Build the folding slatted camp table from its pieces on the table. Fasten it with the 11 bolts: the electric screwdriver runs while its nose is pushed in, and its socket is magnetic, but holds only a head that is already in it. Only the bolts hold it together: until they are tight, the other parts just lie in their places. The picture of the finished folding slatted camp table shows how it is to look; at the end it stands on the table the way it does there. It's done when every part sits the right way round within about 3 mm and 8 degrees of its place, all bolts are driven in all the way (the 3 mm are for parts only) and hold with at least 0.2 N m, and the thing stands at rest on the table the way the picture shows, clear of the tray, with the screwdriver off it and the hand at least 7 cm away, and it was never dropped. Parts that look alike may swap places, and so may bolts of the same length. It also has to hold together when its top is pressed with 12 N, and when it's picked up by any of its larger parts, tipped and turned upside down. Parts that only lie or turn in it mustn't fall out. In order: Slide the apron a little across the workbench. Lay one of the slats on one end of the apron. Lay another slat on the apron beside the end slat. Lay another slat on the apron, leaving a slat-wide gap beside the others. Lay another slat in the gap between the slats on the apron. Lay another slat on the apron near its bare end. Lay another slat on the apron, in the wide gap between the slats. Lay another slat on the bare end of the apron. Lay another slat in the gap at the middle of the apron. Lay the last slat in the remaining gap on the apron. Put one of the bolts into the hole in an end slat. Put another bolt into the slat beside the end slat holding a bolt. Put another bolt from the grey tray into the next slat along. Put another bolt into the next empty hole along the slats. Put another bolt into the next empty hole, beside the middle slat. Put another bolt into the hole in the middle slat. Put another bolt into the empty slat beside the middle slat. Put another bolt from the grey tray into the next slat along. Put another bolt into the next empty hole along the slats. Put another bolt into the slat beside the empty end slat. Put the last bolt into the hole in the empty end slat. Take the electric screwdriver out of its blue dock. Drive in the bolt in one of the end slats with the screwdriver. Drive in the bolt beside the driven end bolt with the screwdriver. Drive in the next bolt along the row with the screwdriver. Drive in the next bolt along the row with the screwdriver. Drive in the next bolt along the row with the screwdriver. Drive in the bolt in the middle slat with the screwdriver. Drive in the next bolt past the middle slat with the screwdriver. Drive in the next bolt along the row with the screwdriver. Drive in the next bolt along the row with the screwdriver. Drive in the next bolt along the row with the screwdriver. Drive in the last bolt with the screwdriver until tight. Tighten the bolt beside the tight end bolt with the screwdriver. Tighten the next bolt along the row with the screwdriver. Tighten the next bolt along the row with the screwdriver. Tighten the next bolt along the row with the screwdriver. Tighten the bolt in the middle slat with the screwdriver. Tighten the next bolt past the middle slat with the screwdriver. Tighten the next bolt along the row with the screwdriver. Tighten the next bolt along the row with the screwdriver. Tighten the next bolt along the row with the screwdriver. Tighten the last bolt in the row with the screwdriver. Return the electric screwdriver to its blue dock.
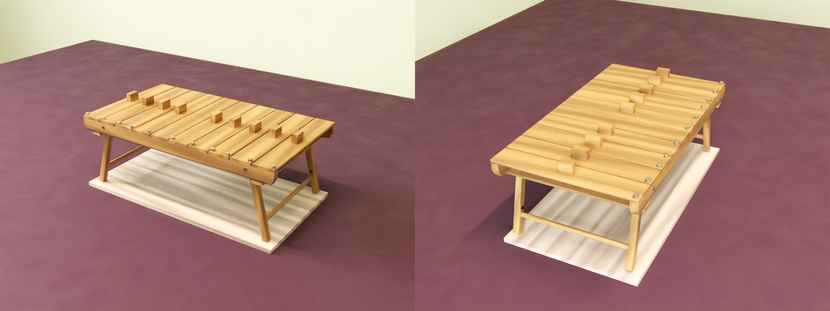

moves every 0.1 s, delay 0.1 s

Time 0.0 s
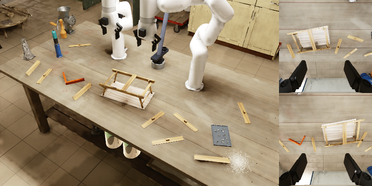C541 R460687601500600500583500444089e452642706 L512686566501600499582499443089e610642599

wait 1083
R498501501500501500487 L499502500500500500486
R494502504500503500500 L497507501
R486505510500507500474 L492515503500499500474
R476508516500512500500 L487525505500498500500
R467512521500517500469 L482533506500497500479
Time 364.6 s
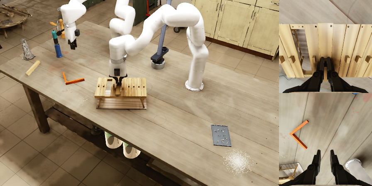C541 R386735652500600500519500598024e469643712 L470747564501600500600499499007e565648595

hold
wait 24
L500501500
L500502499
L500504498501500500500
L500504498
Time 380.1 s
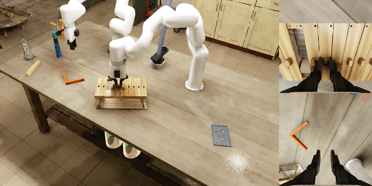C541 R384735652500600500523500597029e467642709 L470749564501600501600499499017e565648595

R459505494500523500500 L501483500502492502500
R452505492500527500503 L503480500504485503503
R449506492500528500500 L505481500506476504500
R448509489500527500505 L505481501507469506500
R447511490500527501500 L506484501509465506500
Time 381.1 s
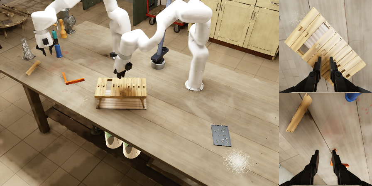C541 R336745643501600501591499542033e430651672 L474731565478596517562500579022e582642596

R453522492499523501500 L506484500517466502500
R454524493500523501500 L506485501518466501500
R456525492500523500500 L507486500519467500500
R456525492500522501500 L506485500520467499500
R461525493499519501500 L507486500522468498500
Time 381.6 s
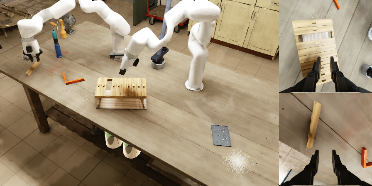C541 R312757638501600500600499501033e410671662 L477723565462588528506472596024e592641597

R469524493499515501500 L506486501522469498500
R479520496499510501500 L506486500523470498500
R487516497500506501500 L507486501524471497500
R494511499 L507487500524473496500
R498507499 L505488499521477497500
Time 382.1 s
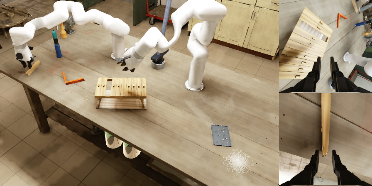C541 R300768636501600500598500480033e401685661 L480716565448577537457439567024e599641599

R500504500 L504492500517483497500
L502495501511489498500
L501497500506495499500
L500499500502498500500
hold
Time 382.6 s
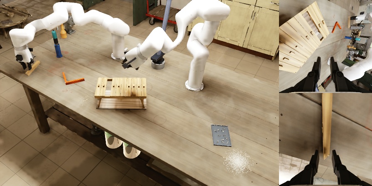C541 R300769636500600500598500481033e401685661 L482713565442570541442429540024e601641599

hold
hold
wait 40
R500502500
R499504500500501500496
R500508500
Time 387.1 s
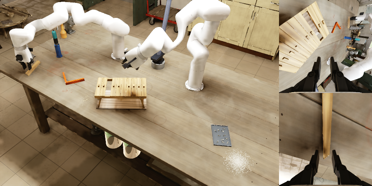C541 R300770636500600500598500480033e401686661 L482713565442570541442429540024e602641599

R500510500
R500510499500500500507
R500510499
R500507500
R500505501
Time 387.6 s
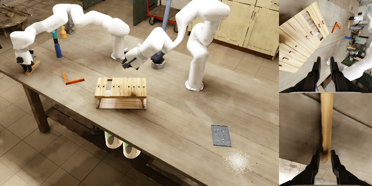C541 R300774636500600500598500480030e400688661 L482713565442570541442429540024e602641599

R500503500
R500502500
R500502500
R499501500500500500470
R500501500
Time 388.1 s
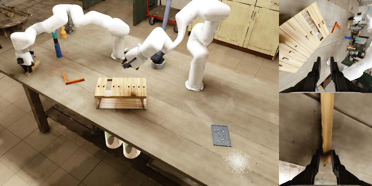C541 R300776636500600500598500480030e400688661 L482713565442570541442429540024e602641599

hold
hold
hold
hold
hold
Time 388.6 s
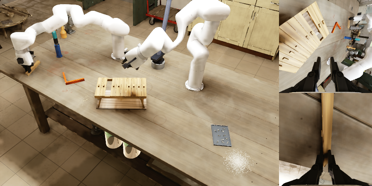C541 R300775636500600500598500480009e400688661 L482713565442570541442429540024e602641599

hold
R499504501500500500500
hold
hold
hold
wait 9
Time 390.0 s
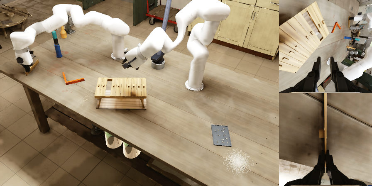C541 R300774636500600500598500480003e400688661 L482713565442570541442429540024e602641599

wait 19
R501504501
R501501501
R502497501
R503490500500499500500
R507482498499497500500
R516477495498494499500
R528479493498491497500
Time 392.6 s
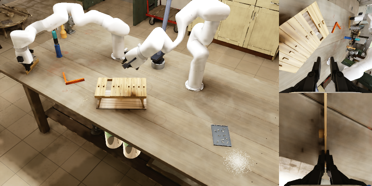C541 R302769635500600499598500483003e403682661 L482713565442570541442429540024e602641599

R538481489497487495500
R545481486496484495500
R549481487496483495500
R552481484495482495500
R550482484495482495500
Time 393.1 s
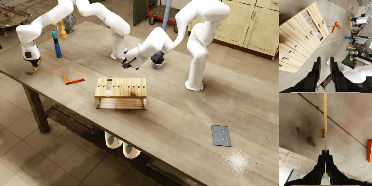C541 R323759629508599493599493508003e417664663 L482713565442570541442429540024e601641599

R550483487495482495500
R550482487494482496500
R550483487494481496500
R551484486493480497500
R550483485493480497500
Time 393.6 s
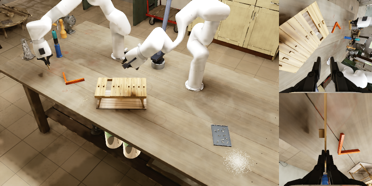C541 R349751623518598487590489541003e431651671 L482713565442570541442429540024e601641599

R550483485492480497500
R551485484492480497500
R550486485491479498500
R551486485490479498500
R552485485489478499500
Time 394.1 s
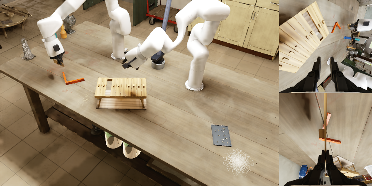C541 R375743615527594481569494572003e443644680 L482713565442570541442429540024e601641599

R551486485489478499500
R552487485489478499500
R553488485488477500500
R552488485487477501500
R553489484486477501500
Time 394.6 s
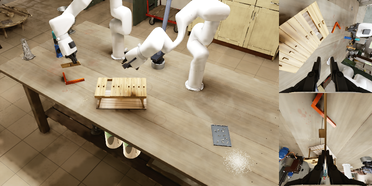C541 R402736608536590475535511593003e455641689 L482713565442570541442429540024e601641599

R552490485486477501500
R552490485485477502500
R551490485485477502500
R552491485485477502500
R551492486484478503500
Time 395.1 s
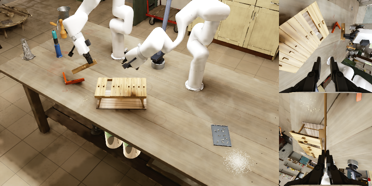C541 R428731600545584470495536593003e462641698 L482713565442570541442429540024e602641599

R552493486483478503500 L500500501
R553493485482478503500 L498502502
R553493484482478504500 L496506503
R553494485482480504500 L492511506
R551494486482481504500 L490514507
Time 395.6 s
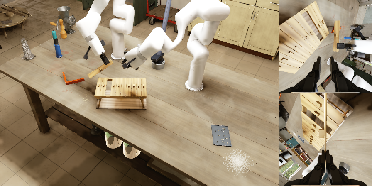C541 R455728592553577465459560569003e465641704 L481714566442570541442429540024e600641599

R546495488484483503500 L488515509
R537495489486486503500 L489513507
R524497493491491502500 L492509506
R515499497494495501500 L495505503
R506499499497498500500 L498503501
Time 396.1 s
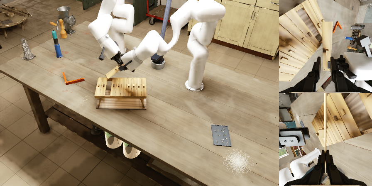C541 R474726587558572461441570541003e465641705 L476720569442570541442429540024e595641598

hold
hold
hold
hold
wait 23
L500500500500500500503
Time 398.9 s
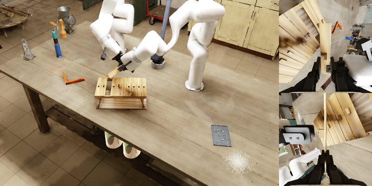C541 R475725587558571460441571540003e465641705 L475721570442570541442429540024e595641598

L499500501
L498501501500500500496
L497504502
L495506503500500499500
L494508505
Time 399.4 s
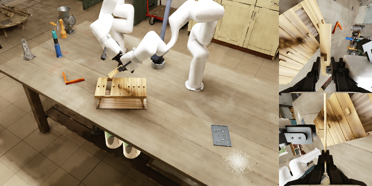C541 R475725587558571460441571540003e465641705 L474722570442571541442429540020e593641598

L493508505
L495507503
L496504503499499500500
hold
hold
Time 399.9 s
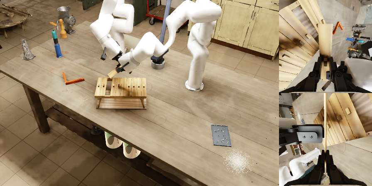C541 R475725587559571460441571540003e465641705 L472725572442571540441430540020e591641597

L499500499500500500500
L500500499500500500480
hold
hold
hold
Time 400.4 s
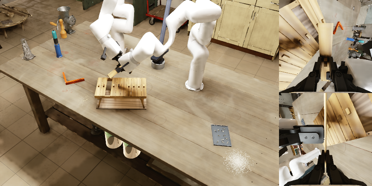C541 R475725587559571460441571540003e465641705 L472725572442571540441430540014e591641597

hold
hold
hold
hold
hold
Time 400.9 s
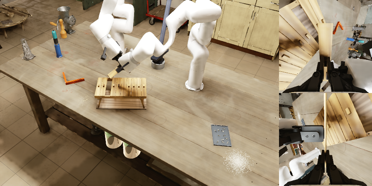C541 R475725587559571461441571540003e465641705 L472725572442571540441430540007e591641597

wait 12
R500500500500500500514
R500500500500500500510
hold
hold
hold
hold
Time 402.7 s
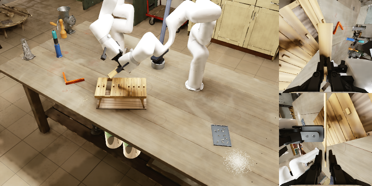C541 R475725587559571461441571540016e465641705 L472725572442571540441430540007e591641597

R500499500
R498497501
R495494503
R490490505
R486487509501501500505 L499500500500500499500
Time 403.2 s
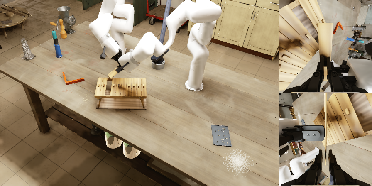C541 R473723588559571461441571539016e465642707 L472725572442571540441430540007e591641597

R479485513503502501500 L496501499500498496500
R474486518505503502503 L493503497499496492500
R467489523508506503500 L489508495497492485500
R462493528511508504500 L484511493496488479500
R458497531514510504500 L479515492494484474500
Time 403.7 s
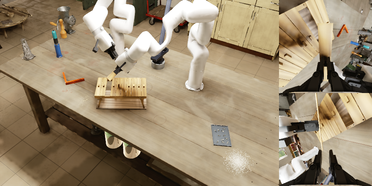C541 R459717598552577463442564551019e469644715 L467728570453582532425444535007e584642596

R454499533515512504503 L477518490492481472500
R454501533515513505500 L478521490490480472500e451516500
R452502533516515505504 L478524490489479473500
R454503531516516506500 L482526491489482478500
R453506529515517506500 L485525492491486483500
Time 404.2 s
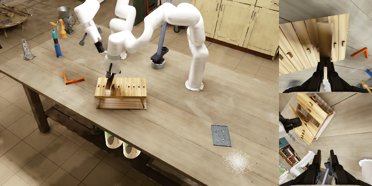C541 R436718614538589473454543578023e475645716 L457739564489599507401489509007e560650596

R452508528514517506500 L490521496494491489500
R452511527514518506500 L495516498497495495500
R454513529513518506500 L498511498498498499500
R455515531512519507504 L500508499
R457516533511519507500
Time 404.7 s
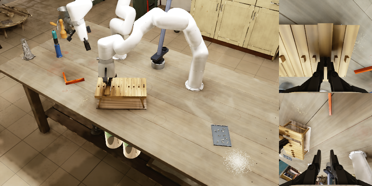C541 R412723629522596484480520596023e476644711 L454747563500600500400500501007e552656596

R460517534511518508500 L500500500
R461518536510518508497
R463519535509518508500
R465518533508517508500
R471514525506513508500
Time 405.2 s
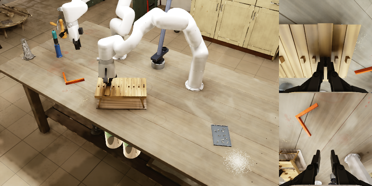C541 R393731647507600496509504599024e475643706 L454747563499600500400499501007e552656596

R479511517505509506500
R487508510503506504500
R493504504
hold
hold
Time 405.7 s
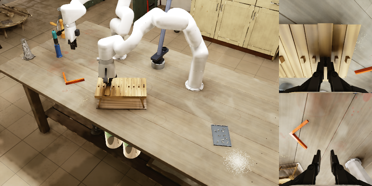C541 R386735652500600500519500598025e474642704 L454747563499600500400499501007e552656596

hold
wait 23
L500502501
L500503501499500500500
L500505502
L500504501
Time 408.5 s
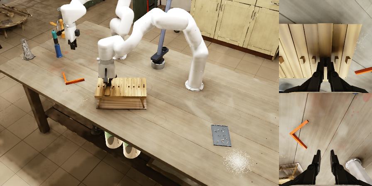C541 R386735652500600500519500598025e474642704 L454748564499600500400499501007e552656597

L501504500
L501503500
L500503500
L500502500
L500502500
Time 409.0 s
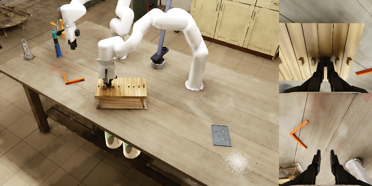C541 R386735652500600500519500598025e474642704 L454750564499600500400499501007e551656597

L500501500500500500515
L500501500500500500510
hold
hold
L500500500
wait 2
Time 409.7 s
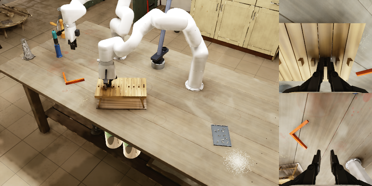C541 R386735652500600500519500598025e474642704 L454750564499600500400499501014e551656597

hold
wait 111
L500499500
L500496500
L501492499
L503488498
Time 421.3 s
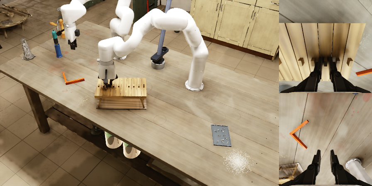C541 R386735652500600500519500598025e474642704 L454749564499600500400499501017e552656597

L509487495500499500500
L518487492500497500500
L528490486500495500500
L538494482500494500500
L545497478500493500500
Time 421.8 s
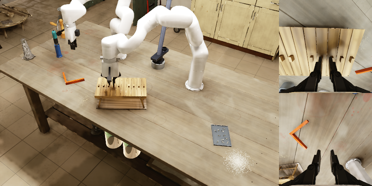C541 R386735652500600500519500598025e474642704 L463743559499600499400499496017e561650596

L547498477500493500500
L547499478501492499500
L548498478501491499500
L549499477500490499500
L547499478500490500500
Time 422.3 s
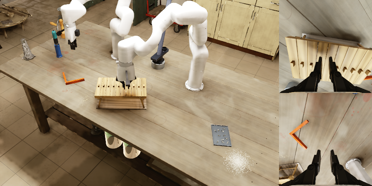C541 R386735652500600500519500598025e474642704 L488742548499600500402499482017e578643595

L548499476500490500493
L549499476500489500500
L548499478500488499500
L548499478500488499504
L549498477501487500500
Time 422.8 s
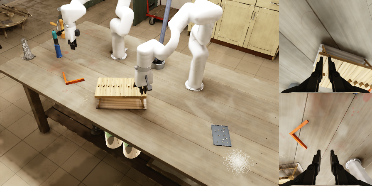C541 R386735652500600500519500598025e474642704 L512742537499600500407499463010e594641595

L548499477501486500500
L548501477500486498500e523501501
L549503476499486497500
L547506477499486495500
L548509477498485492500
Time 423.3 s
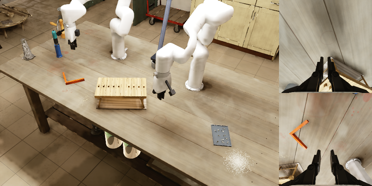C541 R386735652500600500519500598025e474642704 L537742525501600499419501442010e605641596

L547512477497485489500
L546514478495486487500
L546516477494486486500
L546517478494486486500
L546518478493486486500
